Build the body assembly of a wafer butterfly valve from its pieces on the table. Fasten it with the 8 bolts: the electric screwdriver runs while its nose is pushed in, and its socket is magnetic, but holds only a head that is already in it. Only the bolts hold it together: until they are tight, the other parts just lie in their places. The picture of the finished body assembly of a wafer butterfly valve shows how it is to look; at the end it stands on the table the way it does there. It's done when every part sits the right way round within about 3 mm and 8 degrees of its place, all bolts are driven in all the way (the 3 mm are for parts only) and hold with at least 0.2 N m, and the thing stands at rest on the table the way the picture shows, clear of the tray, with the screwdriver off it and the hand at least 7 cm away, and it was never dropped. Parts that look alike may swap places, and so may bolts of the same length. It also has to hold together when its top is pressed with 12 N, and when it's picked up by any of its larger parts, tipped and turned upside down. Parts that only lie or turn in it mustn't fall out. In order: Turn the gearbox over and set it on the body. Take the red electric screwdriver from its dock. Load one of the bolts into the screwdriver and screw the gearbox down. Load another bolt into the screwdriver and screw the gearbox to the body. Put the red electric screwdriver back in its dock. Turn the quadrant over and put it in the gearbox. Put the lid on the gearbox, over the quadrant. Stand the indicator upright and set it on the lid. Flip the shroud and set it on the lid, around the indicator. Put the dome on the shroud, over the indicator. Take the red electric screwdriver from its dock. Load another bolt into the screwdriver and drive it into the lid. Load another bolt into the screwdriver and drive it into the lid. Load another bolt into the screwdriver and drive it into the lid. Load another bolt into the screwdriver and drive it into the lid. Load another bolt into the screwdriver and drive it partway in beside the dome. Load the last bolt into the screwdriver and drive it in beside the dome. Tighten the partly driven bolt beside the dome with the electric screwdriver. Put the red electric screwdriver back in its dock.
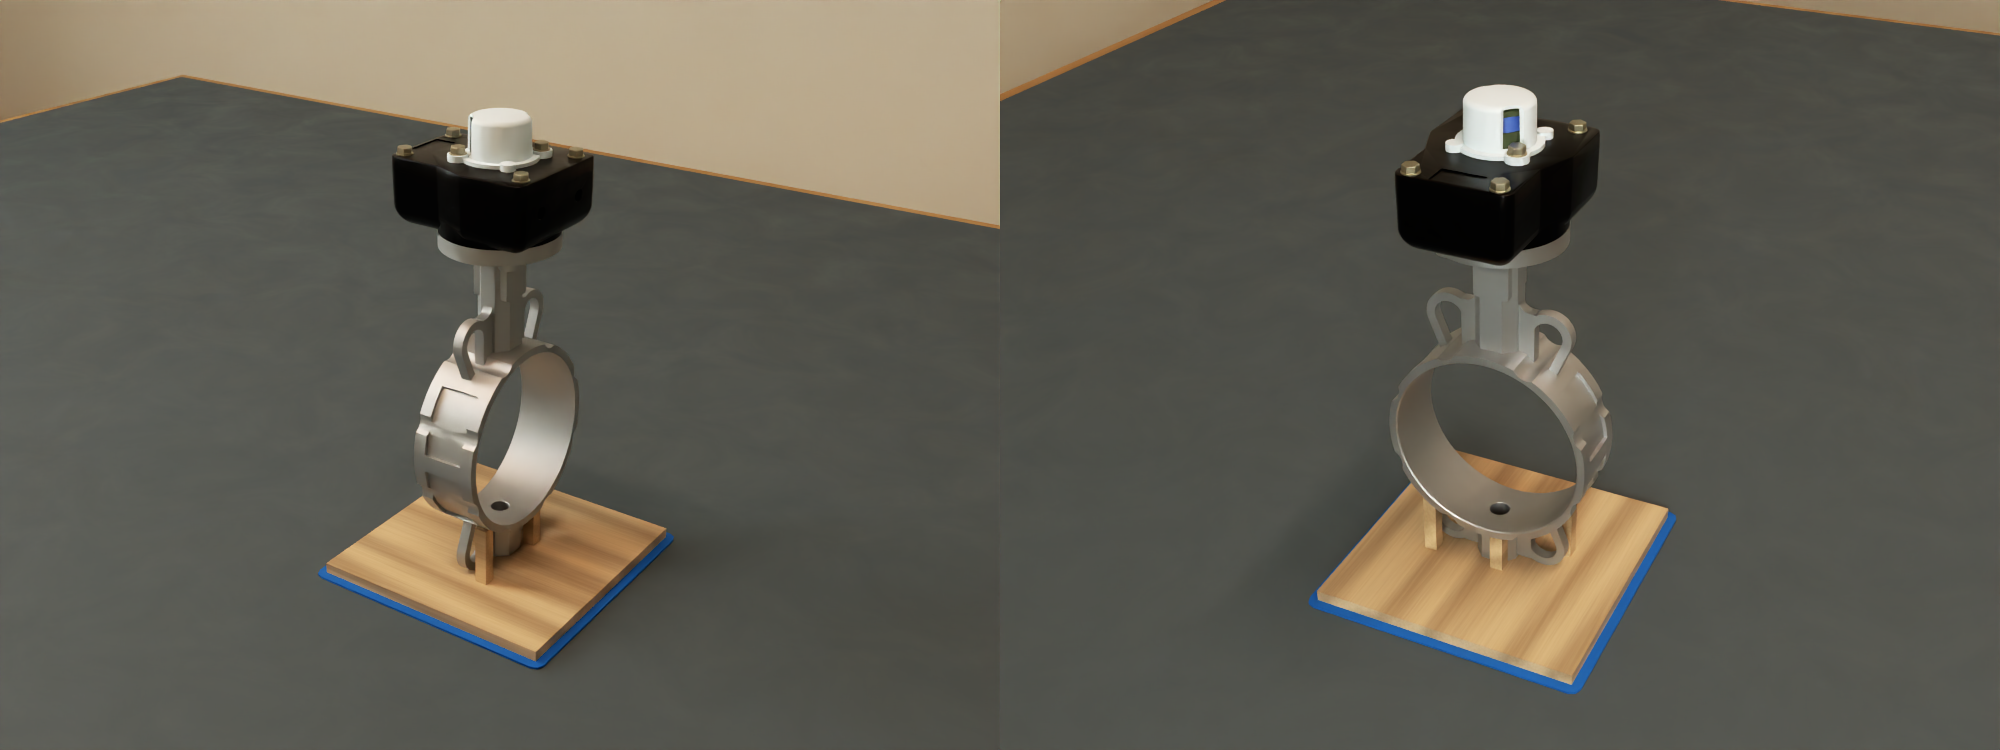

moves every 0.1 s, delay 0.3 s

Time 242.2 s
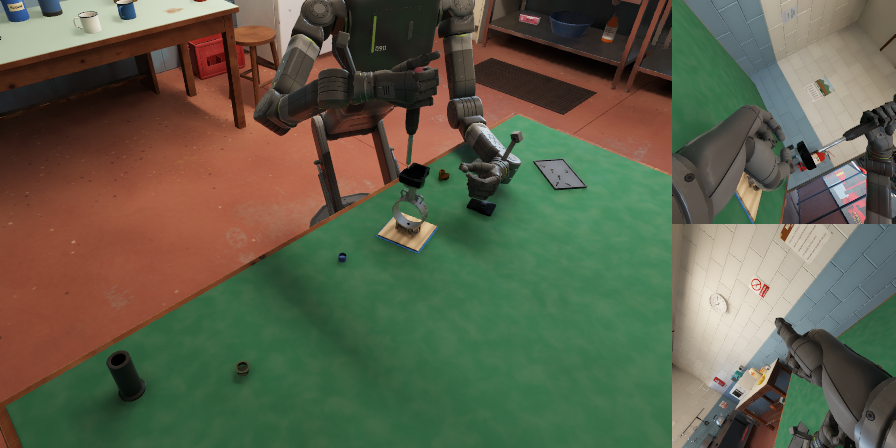C539 R554601501589491545544488411000t565595580i522545574m505540570r488539570l471547574e461652554 L579667505407471479477505597004t518467607i518439608m506456574r490460566l479461559e604683616

hold
Rr500501497
hold
hold
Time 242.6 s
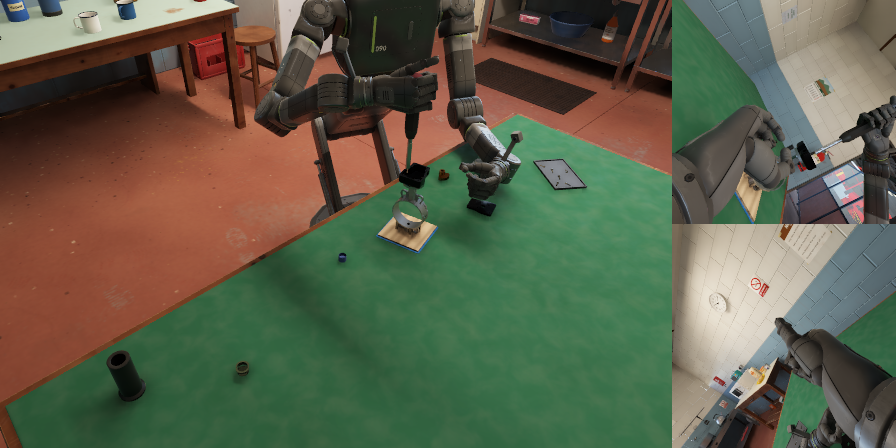C539 R554603501589491546544487411000t565595580i522544573m505540570r488539570l471547574e461653554 L579668505407471479477505597004t518467607i518439608m506456574r490460566l479461559e604683616

hold
hold
hold
hold
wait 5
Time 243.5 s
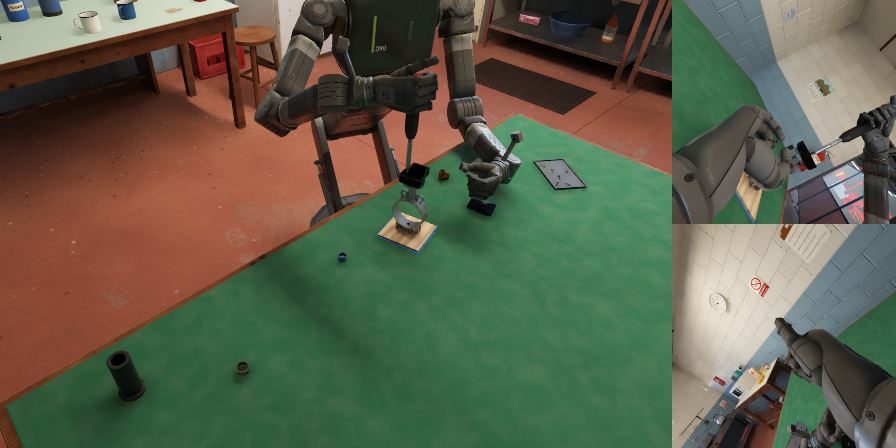C539 R554603501589491546544487411000t565595580i522544573m505540570r489539569l471547574e461653554 L579668505407471479477505597004t518467607i518439608m506456574r490460566l479461559e604683616

hold
hold
hold
hold
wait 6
